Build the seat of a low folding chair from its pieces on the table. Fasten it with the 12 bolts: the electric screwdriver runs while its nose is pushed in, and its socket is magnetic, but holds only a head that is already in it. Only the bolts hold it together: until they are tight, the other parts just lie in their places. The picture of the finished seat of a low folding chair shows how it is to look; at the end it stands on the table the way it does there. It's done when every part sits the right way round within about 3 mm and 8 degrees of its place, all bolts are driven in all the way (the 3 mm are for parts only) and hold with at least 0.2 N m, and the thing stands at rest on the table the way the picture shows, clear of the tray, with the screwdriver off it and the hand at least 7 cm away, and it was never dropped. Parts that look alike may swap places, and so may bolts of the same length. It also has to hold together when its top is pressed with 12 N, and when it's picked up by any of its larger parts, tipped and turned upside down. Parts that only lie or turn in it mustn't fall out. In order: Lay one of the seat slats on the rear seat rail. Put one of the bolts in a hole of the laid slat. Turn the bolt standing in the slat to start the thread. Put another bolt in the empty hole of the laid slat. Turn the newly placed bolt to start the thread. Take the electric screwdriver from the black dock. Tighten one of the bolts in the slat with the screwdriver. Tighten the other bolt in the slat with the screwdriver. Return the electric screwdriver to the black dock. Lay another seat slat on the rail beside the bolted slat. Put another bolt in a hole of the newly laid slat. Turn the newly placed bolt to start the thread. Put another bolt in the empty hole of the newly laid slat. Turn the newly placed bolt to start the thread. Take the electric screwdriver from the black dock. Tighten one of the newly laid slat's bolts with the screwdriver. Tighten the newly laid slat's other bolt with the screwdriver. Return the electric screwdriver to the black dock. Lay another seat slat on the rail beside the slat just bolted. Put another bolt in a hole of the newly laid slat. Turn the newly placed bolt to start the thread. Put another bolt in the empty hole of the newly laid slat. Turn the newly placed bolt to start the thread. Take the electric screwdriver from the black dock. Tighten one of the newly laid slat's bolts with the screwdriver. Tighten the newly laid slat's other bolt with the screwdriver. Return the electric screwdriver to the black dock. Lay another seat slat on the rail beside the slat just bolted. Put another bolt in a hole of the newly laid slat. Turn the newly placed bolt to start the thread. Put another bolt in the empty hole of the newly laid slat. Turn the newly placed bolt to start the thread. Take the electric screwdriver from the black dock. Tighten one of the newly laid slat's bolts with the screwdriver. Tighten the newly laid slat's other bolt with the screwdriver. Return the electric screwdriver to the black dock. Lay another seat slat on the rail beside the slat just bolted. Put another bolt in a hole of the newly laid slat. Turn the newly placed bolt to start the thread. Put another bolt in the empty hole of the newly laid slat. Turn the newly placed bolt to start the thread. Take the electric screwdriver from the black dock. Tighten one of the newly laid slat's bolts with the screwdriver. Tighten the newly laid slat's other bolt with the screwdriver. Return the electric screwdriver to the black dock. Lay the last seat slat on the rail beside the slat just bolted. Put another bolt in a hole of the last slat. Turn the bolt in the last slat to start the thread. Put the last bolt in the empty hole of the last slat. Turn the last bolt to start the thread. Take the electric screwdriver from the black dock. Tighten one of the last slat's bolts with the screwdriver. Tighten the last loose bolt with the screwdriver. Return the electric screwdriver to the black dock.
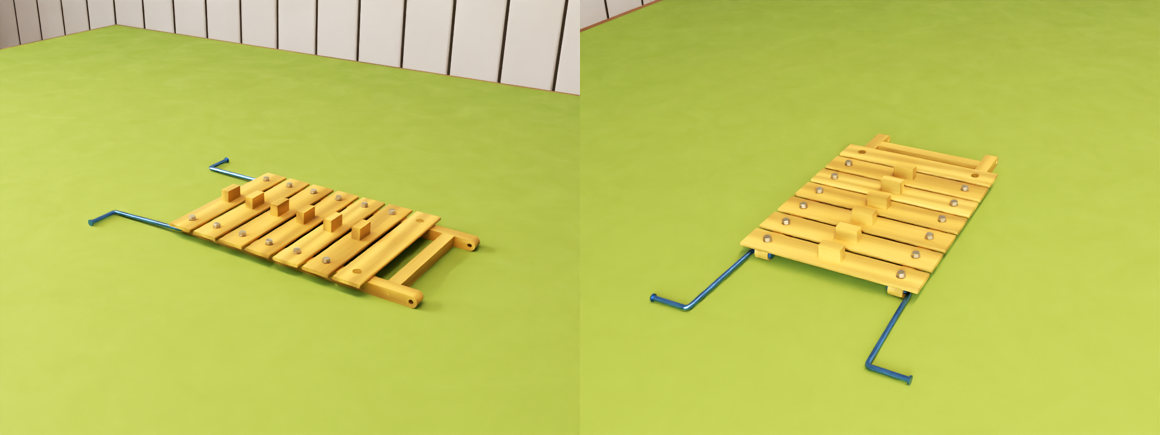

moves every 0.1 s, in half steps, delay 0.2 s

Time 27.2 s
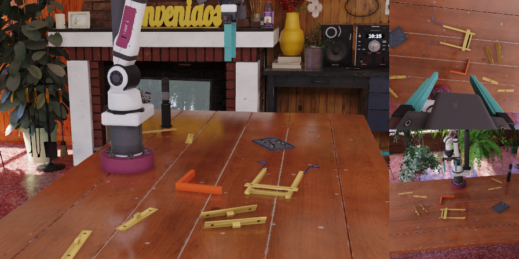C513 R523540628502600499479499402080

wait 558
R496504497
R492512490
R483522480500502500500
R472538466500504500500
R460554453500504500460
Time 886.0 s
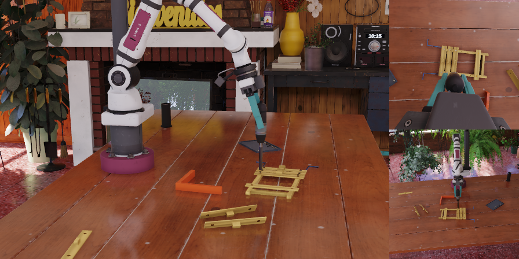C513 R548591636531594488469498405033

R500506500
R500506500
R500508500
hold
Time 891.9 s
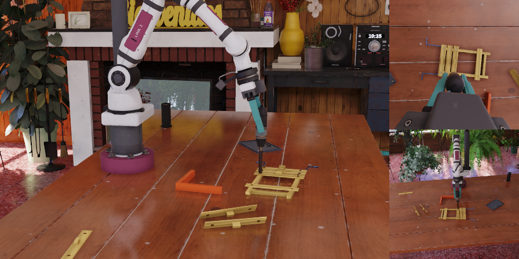C513 R548594634529595491469500405033

R516504481516500509500
R517504477515500509500
R519506477515502509500
R518506479515502509500
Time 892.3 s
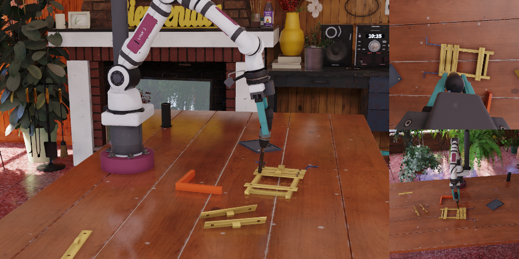C513 R551594631519598504469510405033

R516508481514500511500
R516508483514500511500
R516510481514502511500
R518508481513502509500
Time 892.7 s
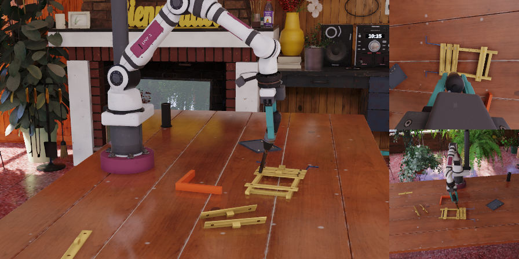C513 R554595627509598516467518407032

R515506485509500504500
R508502489506500501500
R505498493
R504490493
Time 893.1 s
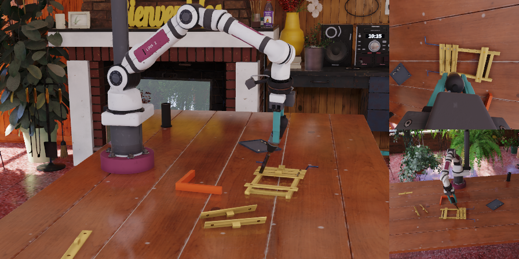C513 R557597624503597524466524409033

R504482493
R505478493498500500500
R507476495
R514476501493500495500
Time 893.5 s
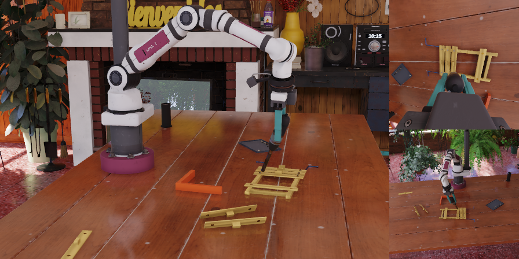C513 R558594622504597524466524409033

R524478505486500489500
R531482508481500484500
R537484509475500481500
R540486512474500478500
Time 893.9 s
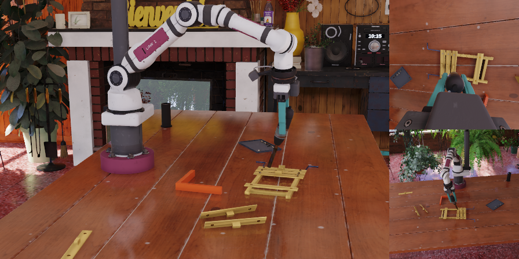C513 R563590623511598514467517407033

R540488512474500478500
R537492511475500481500
R531496510481500484500
R521502508488500487500
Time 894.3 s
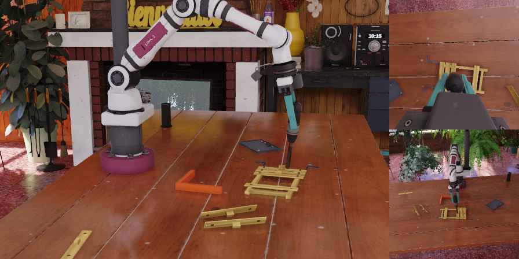C513 R571588625526597495469503405033

R509506504
R502508500498500498500
R500508500
R498504500
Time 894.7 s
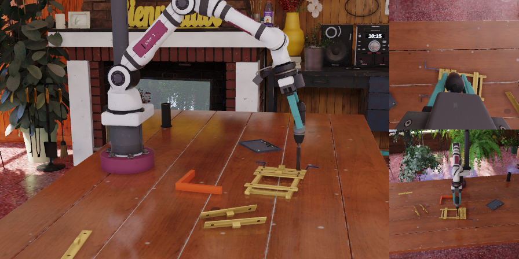C513 R574589626531595490469500405033

hold
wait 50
R500500500
R500504502
R500506502
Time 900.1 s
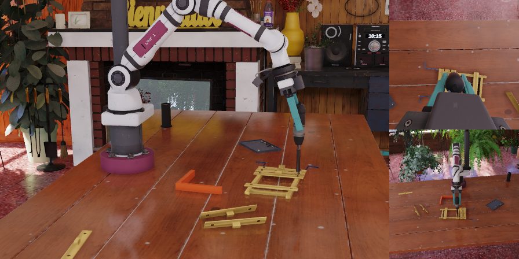C513 R574590626531594490469500405033

R500506500
R500506500
R500506500
R500508500
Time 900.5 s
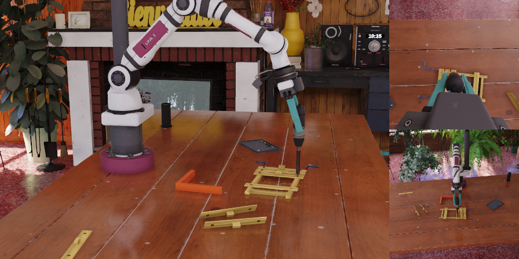C513 R574592626531594490469500405033

R500508500
hold
R500506500
R500508502
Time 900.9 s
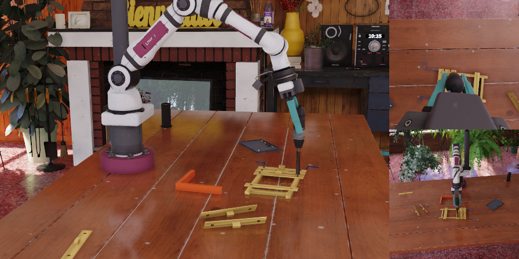C513 R574592626531594489469500405033

R500508502500500500500
hold
hold
R502508500
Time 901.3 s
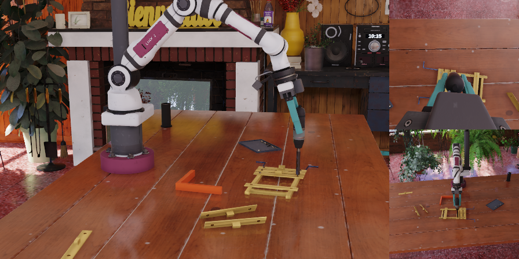C513 R574593626531594488469499405033

hold
hold
R500508500
hold
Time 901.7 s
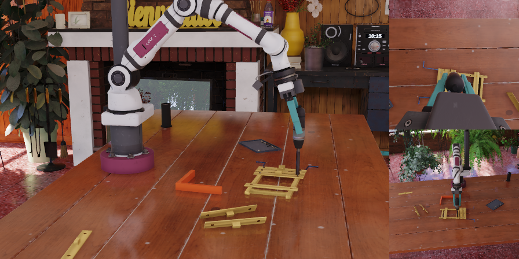C513 R574593626531595489469499405033

hold
R502508498
hold
hold
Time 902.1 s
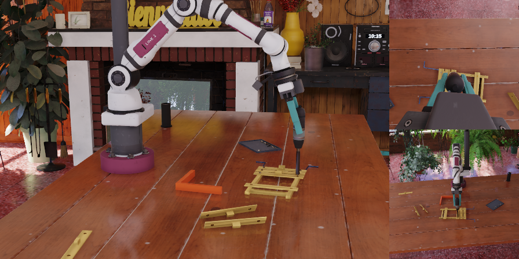C513 R574593626531594489469499405033

R500510502
hold
hold
R500508500
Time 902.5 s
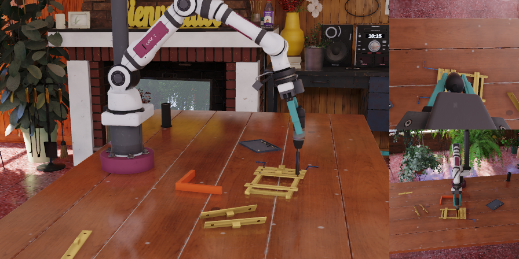C513 R574593626531595489469499405033

hold
R500508500
hold
R500508500
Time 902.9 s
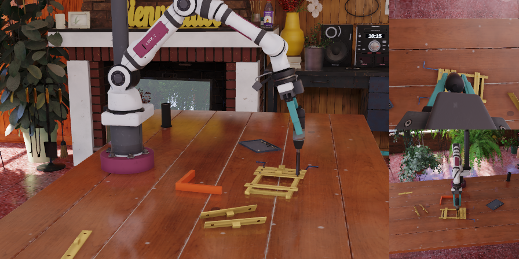C513 R574593626531594489469500405033

R500508500
R500510500
hold
hold
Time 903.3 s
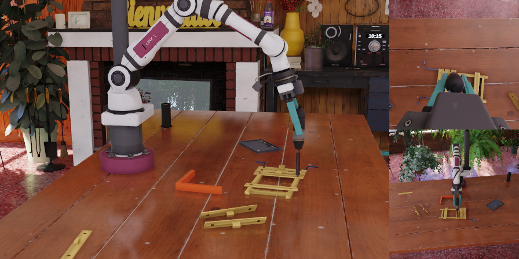C513 R574594626531594489469500405033

hold
hold
hold
hold
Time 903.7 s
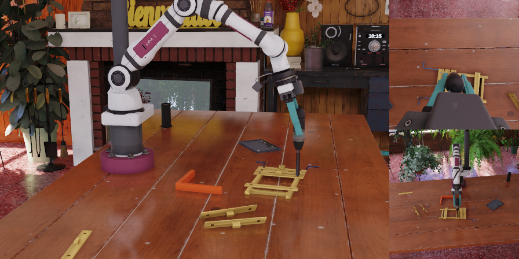C513 R574594626531594489469499405033

R500510500
hold
R500508500
hold
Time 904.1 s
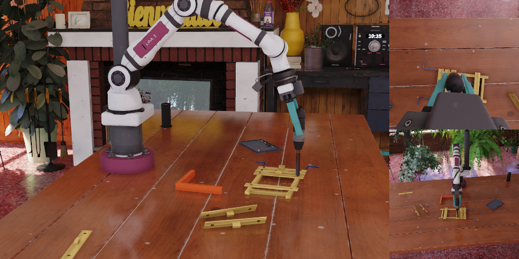C513 R574594626531594489469499405033

hold
hold
hold
R500508500
